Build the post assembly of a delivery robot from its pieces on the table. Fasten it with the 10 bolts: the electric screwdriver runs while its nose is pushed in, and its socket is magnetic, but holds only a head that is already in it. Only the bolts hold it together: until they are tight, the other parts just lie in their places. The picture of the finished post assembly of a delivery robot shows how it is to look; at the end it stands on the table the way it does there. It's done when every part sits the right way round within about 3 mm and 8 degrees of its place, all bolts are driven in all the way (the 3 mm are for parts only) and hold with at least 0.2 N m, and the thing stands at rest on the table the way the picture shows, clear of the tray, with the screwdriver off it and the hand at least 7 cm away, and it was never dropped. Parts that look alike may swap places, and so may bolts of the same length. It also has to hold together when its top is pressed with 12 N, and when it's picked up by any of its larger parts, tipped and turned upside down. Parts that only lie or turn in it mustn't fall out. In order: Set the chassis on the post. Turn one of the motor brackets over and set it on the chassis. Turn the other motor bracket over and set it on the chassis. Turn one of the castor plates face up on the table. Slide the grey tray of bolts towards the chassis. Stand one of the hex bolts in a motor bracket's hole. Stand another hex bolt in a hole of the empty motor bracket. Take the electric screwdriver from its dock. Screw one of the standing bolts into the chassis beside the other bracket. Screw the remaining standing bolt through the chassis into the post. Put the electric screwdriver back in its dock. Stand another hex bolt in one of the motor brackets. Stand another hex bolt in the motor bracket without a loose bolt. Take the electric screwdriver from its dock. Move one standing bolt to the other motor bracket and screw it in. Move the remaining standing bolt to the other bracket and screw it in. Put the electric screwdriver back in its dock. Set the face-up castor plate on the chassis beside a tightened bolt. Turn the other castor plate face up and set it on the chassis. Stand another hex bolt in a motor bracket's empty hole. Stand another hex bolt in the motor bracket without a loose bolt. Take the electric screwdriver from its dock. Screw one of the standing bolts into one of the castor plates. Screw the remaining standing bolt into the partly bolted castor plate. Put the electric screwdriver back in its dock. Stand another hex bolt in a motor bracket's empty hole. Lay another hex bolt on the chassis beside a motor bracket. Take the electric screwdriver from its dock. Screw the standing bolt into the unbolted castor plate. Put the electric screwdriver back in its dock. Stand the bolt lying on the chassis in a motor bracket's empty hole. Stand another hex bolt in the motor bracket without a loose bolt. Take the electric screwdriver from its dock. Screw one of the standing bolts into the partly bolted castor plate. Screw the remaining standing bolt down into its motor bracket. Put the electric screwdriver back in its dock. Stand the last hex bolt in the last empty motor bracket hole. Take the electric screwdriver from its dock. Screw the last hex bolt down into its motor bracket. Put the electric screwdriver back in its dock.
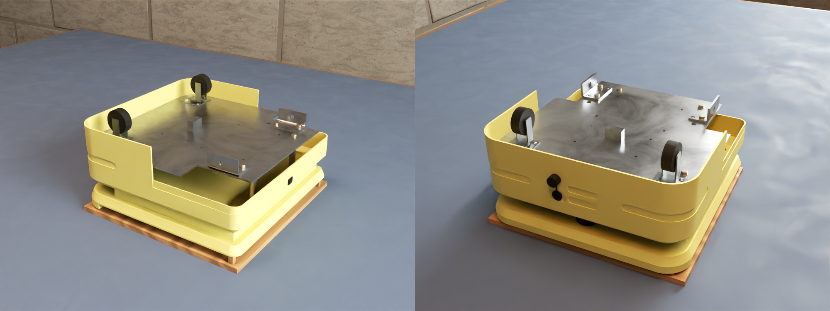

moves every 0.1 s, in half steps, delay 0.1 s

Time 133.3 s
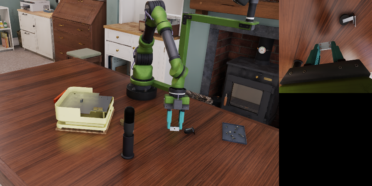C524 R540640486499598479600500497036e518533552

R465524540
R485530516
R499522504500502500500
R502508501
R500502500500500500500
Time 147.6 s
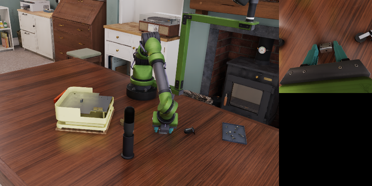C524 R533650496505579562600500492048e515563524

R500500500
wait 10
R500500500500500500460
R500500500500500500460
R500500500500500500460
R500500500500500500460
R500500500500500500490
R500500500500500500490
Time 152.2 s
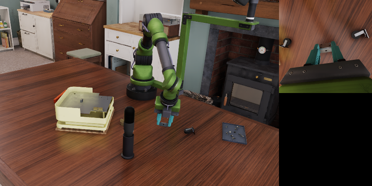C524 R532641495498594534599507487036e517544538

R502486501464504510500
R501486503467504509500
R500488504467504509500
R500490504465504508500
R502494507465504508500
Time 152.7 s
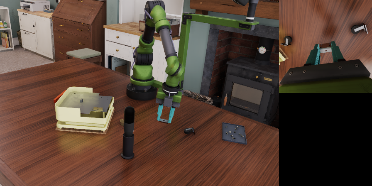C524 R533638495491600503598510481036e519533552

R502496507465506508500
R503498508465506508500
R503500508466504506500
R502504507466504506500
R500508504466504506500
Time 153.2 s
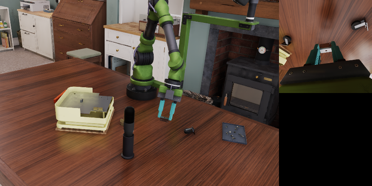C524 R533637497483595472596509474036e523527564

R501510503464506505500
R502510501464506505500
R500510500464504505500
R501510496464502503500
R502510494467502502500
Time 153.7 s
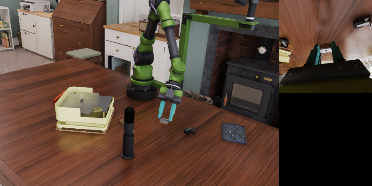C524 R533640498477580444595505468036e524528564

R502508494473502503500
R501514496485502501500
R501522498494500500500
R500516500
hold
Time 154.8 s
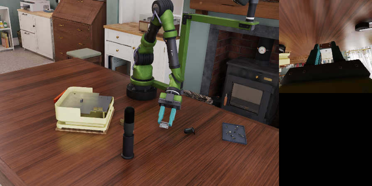C524 R534644497475567430594500466036e527533555

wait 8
R500502500
R500506500
R500510500498500499500
R500512500
R499512502
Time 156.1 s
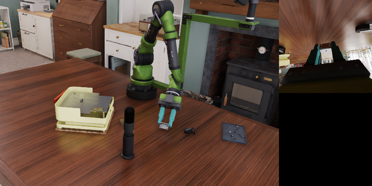C524 R534646497475567430594500467036e528534554

R500510500499500502500
R500510500
R500512500
R500510500498500499500
R500508500
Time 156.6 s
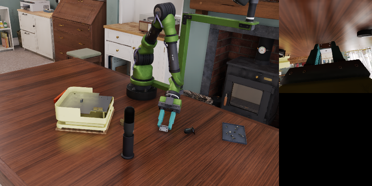C524 R534649497475566430594500467036e529536551

R500506500
R500504500
R500504500
R500506500
R500500500
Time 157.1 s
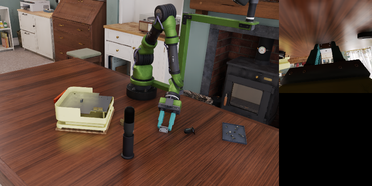C524 R534650497475566429594500466036e530537549

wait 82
R500500500500500500514
R500500500500500500508
hold
hold
hold
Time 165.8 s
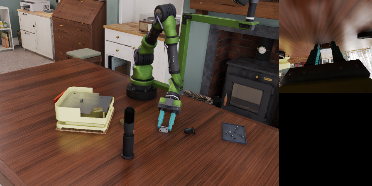C524 R534650497475566429594500467038e530537549

hold
hold
R500486496
R497466490
R495458490503500499500
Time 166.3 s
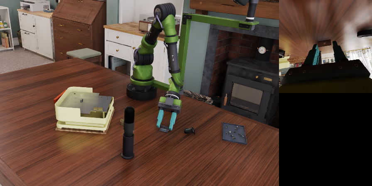C524 R534648497475566429594500467044e530536550

R497466492510500497500
R498472495517500494500
R499474497527500491504
R499474502532500489500
R501474503533500487500
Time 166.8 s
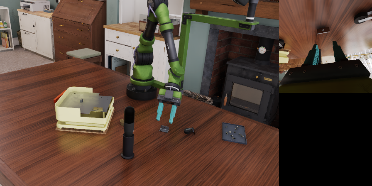C524 R533639495478577440594500467044e522529561

R502474505532500489500
R504474506532500489500
R502474507535500488500
R502474507535500488500
R503474508535500488500
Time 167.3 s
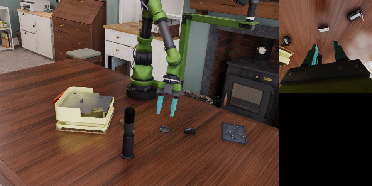C524 R533632496488593466594500466048e514526567

R505474510535500488500
R503474510532498489500
R502476507527498491500
R502492505522500493500
R503512503517500494500
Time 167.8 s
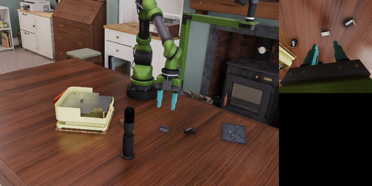C524 R534625498497600493594500466048e509527564

R501526503510500495500
R499532502
R499524502
R500510500
hold
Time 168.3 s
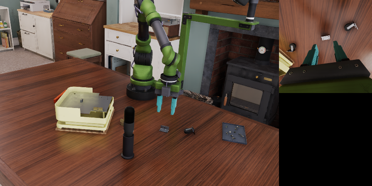C524 R534631499500600499594500466048e507529558

hold
hold
Re479506492
hold
hold
hold
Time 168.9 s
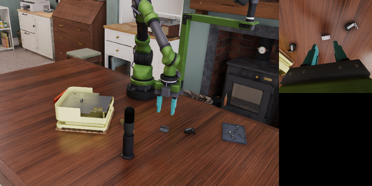C524 R534631499500600499594500466048e505530557

R500500500
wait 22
R500512500
R500528500502500501500
R502544501
R502556501
R500560500
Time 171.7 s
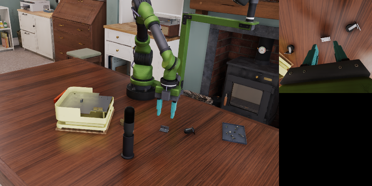C524 R534636499500600500594500466048e505532554

R500560500501500498500
R498550499
R500536500
R500520500
hold
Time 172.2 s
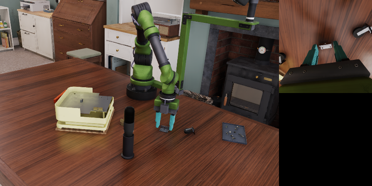C524 R534650499500600500594500466048e505537545

R500502500
hold
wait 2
R500504500
R500506500
R500508500
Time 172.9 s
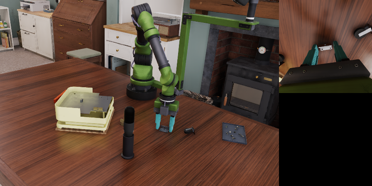C524 R534651499501600500594500466048e505538544

R500508500
R500508500
R500506500
R500500500
hold
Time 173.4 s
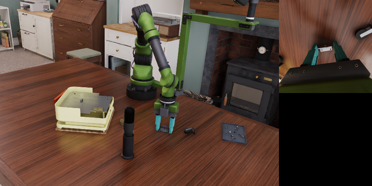C524 R534653499500600500594500466048e505539544

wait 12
R500500500500500500460
R500500500500500500460
R500500500500500500460
R500500500500500500460
R500500500500500500490
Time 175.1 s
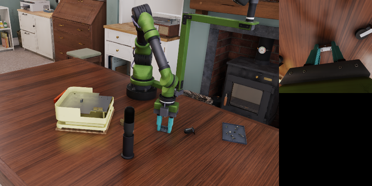C524 R534653499500600500594500466036e505539544

R500500500500500500490
R500500500500500500490
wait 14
R500498500
R500478500
R494454498
R469440490500496500500
R439440485500492500500
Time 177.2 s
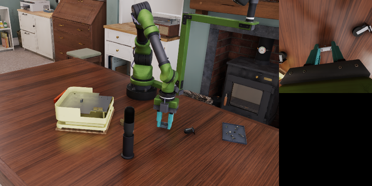C524 R533646498500600500594500466036e505537547

R416446485500490500500
R407454492500490500500
R403460501502492501500
R403464512502492501500
R403466524499490502500
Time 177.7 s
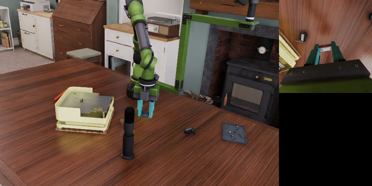C524 R508632497501600500597499475036e495530560

R405468536499490502500
R411472547502490501500
R416474555502490501500
R420476563500492500500
R423480571499492502500
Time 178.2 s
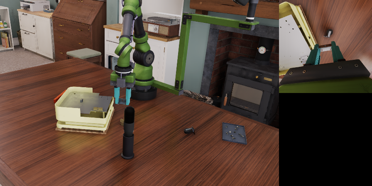C524 R486625508500600500599500483036e495526571

R430482576501490503500
R435484580502490501500
R444492577502492501500
R454502568502492501500
R473514543
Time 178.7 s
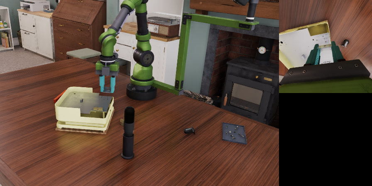C524 R469622529500600500600500490036e502522584

R489524517
R499520504
hold
R501502498
hold
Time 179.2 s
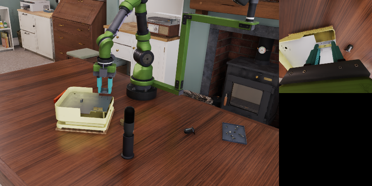C524 R467626533500600501600500492036e502522584

hold
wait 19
R500506500
R499510502
R499510502
R498510499
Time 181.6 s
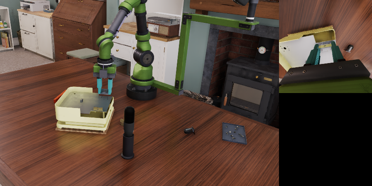C524 R467627532500600501600500492036e501522584

R498510499
R500510500
R500510500
R500510500
R498508499
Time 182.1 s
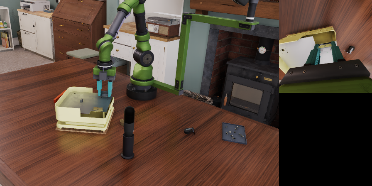C524 R467630532500600501600500492036e499523583

R500506500
R500506500
R500508500
R500508500
R500500500
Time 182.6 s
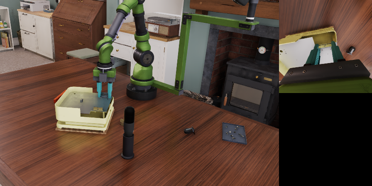C524 R467631532500600501600500492036e498523582

hold
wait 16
R500500500500500500514
R500500500500500500508
hold
hold
